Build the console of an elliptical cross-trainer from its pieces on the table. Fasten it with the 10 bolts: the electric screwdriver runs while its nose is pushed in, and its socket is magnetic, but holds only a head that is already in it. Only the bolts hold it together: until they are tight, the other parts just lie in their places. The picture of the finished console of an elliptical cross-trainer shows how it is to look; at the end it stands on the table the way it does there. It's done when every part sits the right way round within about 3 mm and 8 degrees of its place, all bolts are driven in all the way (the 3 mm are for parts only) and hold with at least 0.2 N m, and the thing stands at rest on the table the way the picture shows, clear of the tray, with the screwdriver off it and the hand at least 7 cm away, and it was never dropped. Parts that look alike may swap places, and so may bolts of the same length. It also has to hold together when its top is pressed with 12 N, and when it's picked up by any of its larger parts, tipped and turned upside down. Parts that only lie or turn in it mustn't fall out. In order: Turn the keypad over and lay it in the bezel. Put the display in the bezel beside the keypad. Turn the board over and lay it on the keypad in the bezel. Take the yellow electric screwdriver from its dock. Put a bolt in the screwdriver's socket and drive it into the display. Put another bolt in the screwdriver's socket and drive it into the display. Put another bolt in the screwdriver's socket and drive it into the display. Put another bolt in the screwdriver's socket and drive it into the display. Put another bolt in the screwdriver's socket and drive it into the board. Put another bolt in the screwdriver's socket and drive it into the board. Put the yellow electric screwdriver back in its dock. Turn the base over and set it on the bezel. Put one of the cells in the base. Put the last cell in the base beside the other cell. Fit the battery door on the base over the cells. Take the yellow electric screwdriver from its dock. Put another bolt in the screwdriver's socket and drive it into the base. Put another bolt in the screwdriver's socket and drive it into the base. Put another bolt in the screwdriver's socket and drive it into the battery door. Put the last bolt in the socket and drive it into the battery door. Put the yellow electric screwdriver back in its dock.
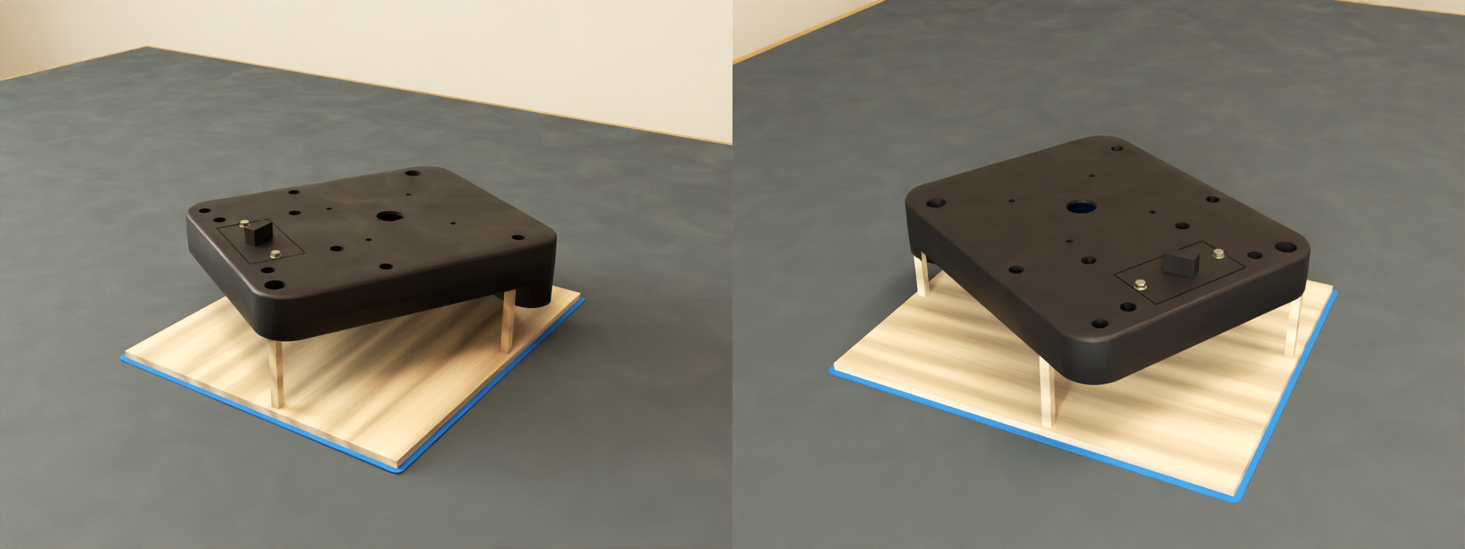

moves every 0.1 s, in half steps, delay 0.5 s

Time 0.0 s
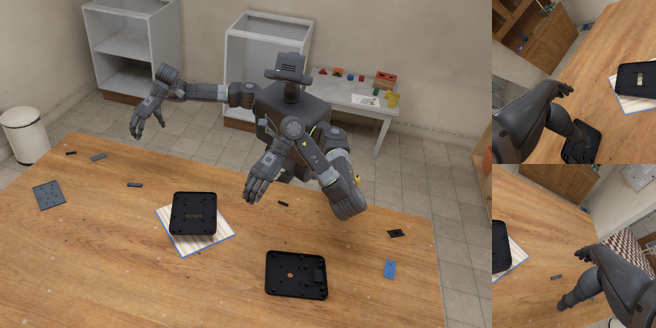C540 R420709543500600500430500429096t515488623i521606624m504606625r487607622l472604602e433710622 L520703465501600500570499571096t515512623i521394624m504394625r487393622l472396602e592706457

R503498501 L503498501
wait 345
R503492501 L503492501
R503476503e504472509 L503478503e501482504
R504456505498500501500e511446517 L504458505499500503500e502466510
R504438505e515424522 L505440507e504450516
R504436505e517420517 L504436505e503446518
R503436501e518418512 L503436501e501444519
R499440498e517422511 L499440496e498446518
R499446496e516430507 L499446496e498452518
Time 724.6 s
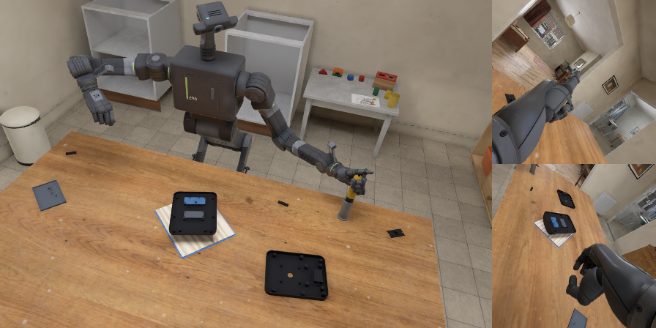C540 R378707548500600500569500428004t517534606i518561608m506544574r490540566l478539559e332690627 L614726493485492402402517514000t566405580i522464569m505468566r489465570l471457573e560757608

L501498498
hold
hold
hold
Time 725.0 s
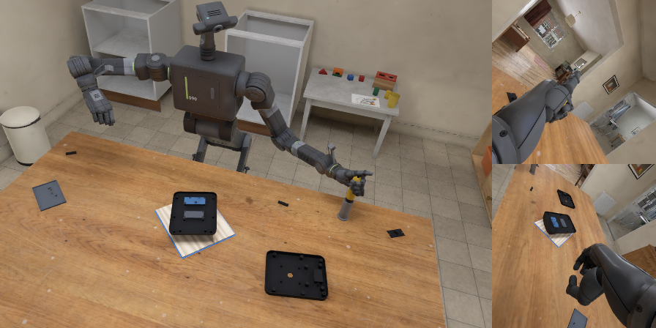C540 R378707548500600500569500428004t517534606i518561608m506544574r490540566l478539559e332690627 L613728494485492401402517513000t566405580i522464569m505468566r489465570l471457572e559757608

hold
hold
hold
hold
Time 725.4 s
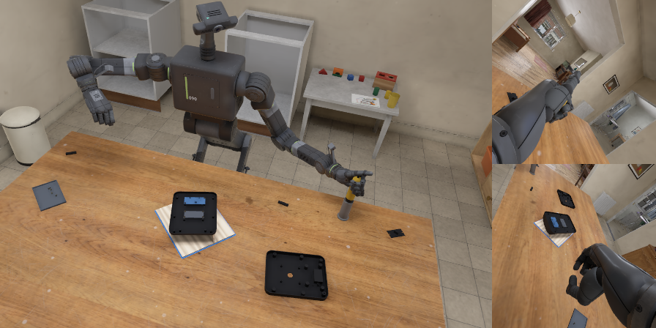C540 R378707548500600500569500428004t517534606i518561608m506544574r490540566l478539559e332690627 L613728493485492401402517513000t566405580i522464569m505468566r489465570l471457573e559757608

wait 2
Lm500499495r500500496
Li500498504m500497504r500497503l500498502
Li500485520m500484527r499485521l500491510
Li501465531m500460539r499468531l498479516
Li502463525m500451536r496466526l497479514
L499502497i501471512m500469517r498472514
L499502497i500486505m500487505r500486505l498493502
Li500494503m500494501r500493502
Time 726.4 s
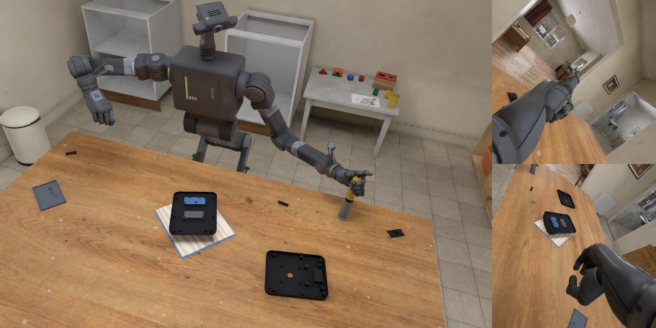C540 R378707548500600500569500428004t517534606i518561608m506544574r490540566l478539559e332690627 L613728494485492401402517513000t566405580i521461577m505465575r490461578l471455577e559757608

hold
hold
hold
hold
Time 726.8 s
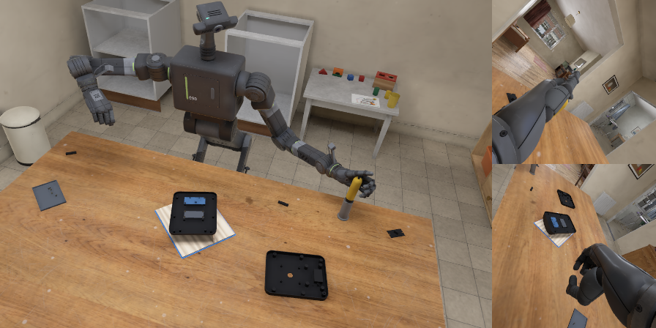C540 R378707548500600500569500428004t517534606i518561608m506544574r490540566l478539559e332690627 L614728494485492401402517514000t564404580i523422603m505421610r486425605l468434591e560757608

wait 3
L499498506
L497494520
L498470522
L497438512
L499408502
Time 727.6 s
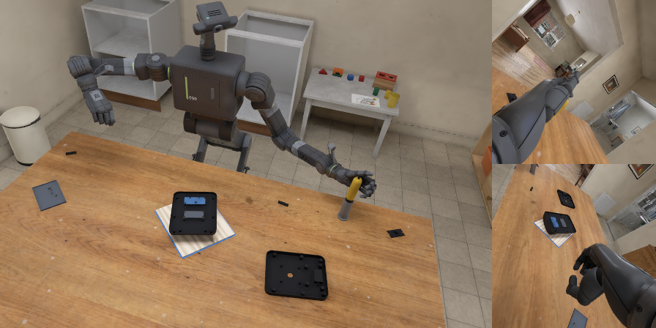C540 R378707548500600500569500428004t517534606i518561608m506544574r490540566l478539559e332690627 L614728493485492401402517514000t564404580i523420605m505416611r487422606l468432591e560757608

L499394497
L497388493
L490390487501504498500e548472471
L470418465502510497500
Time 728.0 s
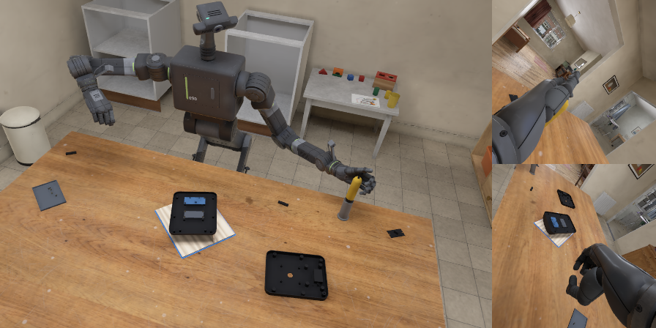C540 R378707548500600500569500428004t517534606i518561608m506544574r490540566l478539559e332690627 L613723497485492401402517514000t564404580i523420605m505416611r487422606l468432591e561756611

L446456439506516494500e539476460
L429486421508520495500
L423494415509520494500
L420494416509522494500e527476448
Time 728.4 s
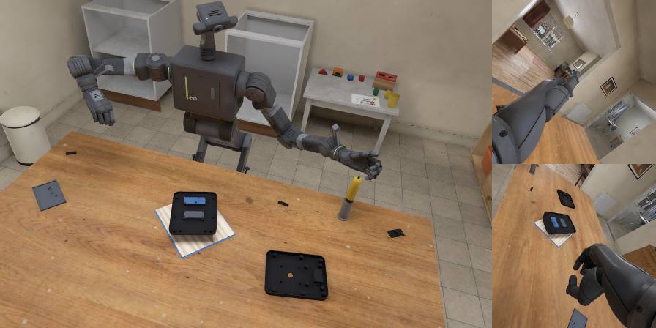C540 R378707548500600500569500428004t517534606i518561608m506544574r490540566l478539559e332690627 L613702496484492402403517514000t564404580i523420605m505416611r487422606l468432591e568752606

L421492419509522494500
L416490423510524492500
L409488430510524487500
L402486438509526485500e536454456
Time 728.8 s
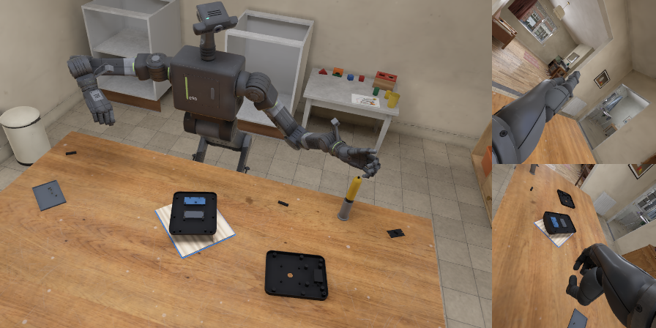C540 R378707548500600500569500428004t517534606i518561608m506544574r490540566l478539559e332690627 L601697483472497404406520527000t564404580i523420605m505416611r487422606l468432591e574748597

L396486441509528482500
L397488446509528482500
L396488448509528482500
L396488455508530479500
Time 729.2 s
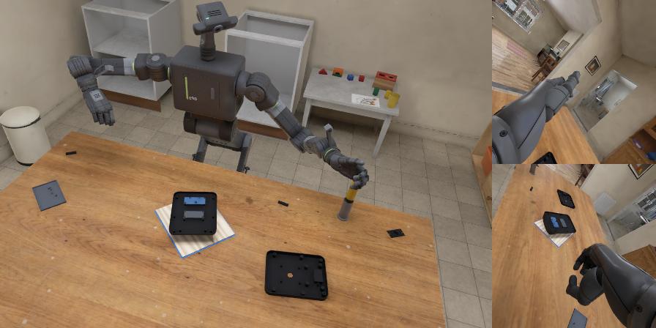C540 R378707548500600500569500428004t517534606i518561608m506544574r490540566l478539559e332690627 L584695468458505409412523542000t564404580i523420605m505416611r487422606l468432591e579742587

L393488465507532476500
L390486472506534471500e539402456
L390486477506534471500
L387484485505536468500
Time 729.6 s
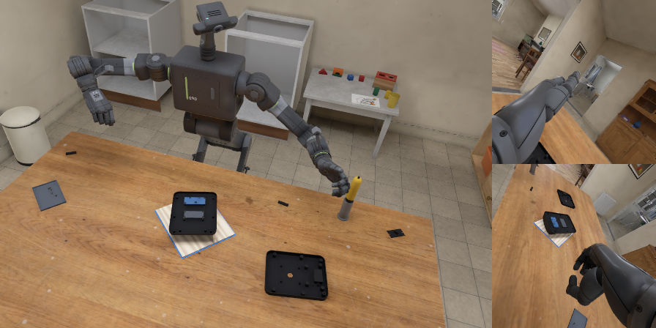C540 R378707548500600500569500428004t517534606i518561608m506544574r490540566l478539559e332690627 L564694458443515419425529559000t564404580i523420605m505416611r487422606l468432591e586732578

L389486493505538465500e507414450
L392486504502540462500e491448450
L389488512502542459500
L392492523498542457500
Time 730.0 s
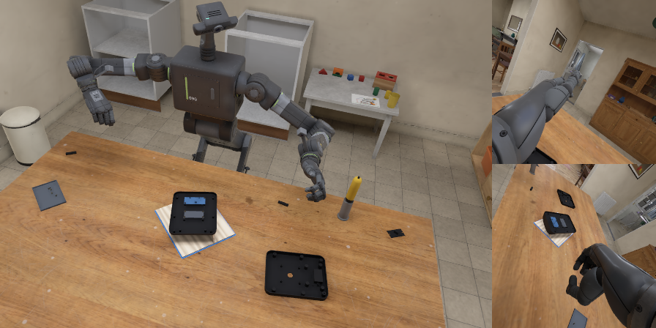C540 R378707548499600500569500428004t517534606i518561608m506544574r490540566l478539559e332690627 L542692452431530434445538574000t564404580i523420605m505416611r487422606l468432591e592715568

L403498532497544456500
L414504544497544456500
L425508550497544456500
L435512556497544456500
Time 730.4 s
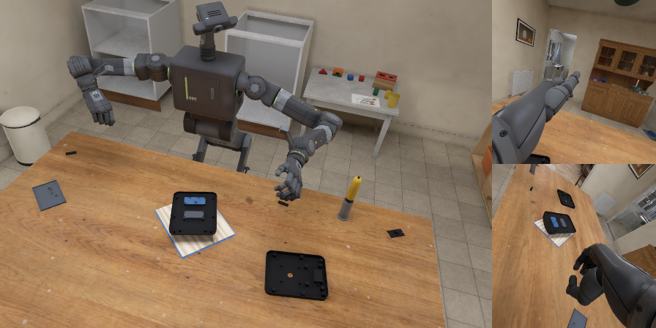C540 R378707547499600500569500428004t517534606i518561608m506544574r490540566l478539559e332690627 L521691452427549453476546586000t564404580i523420605m505416611r487422606l468432591e591703558

L451516561497544456500
L464518562495542455500
L472522565494542456500
L481522568496544457500
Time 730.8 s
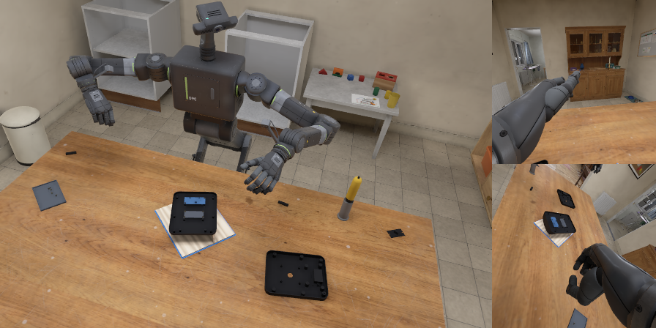C540 R378707547500600500569500428004t517534606i518561608m506544574r490540566l478539559e332690627 L505693460434570472515549586000t564404580i523420605m505416611r487422606l468432591e587702550

L494522574497544458500
L504520582497544458500
L510522586497546458500
L520520585498544461500
